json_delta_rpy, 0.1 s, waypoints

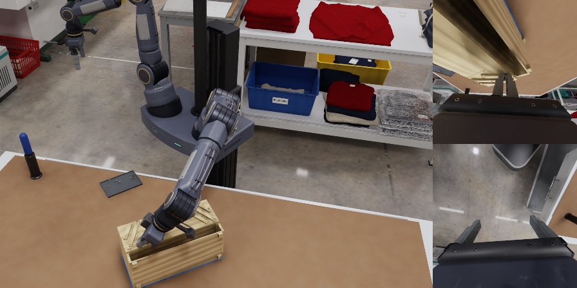R 235 -487 312, 0 0 -100, 71 71 0, 110. L 652 387 167, 29 -49 -82, 88 47 3, 6. Base. Camera 1134 1082 1186, -60 -51 -62, -66 75 2

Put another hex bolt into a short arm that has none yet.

{"right": {"position": {"x": 0.1, "y": 0.3, "z": 0.1}, "rotation": {"roll": 0.2, "pitch": -0.1, "yaw": 0.5}}, "left": {"position": {"x": -0.4, "y": 0.1, "z": -1.0}, "rotation": {"roll": 0.9, "pitch": 0.2, "yaw": 0.0}, "grip": 0.18}, "base": {"forward": 0.0, "left": 0.1, "turn_left": 0.0}}
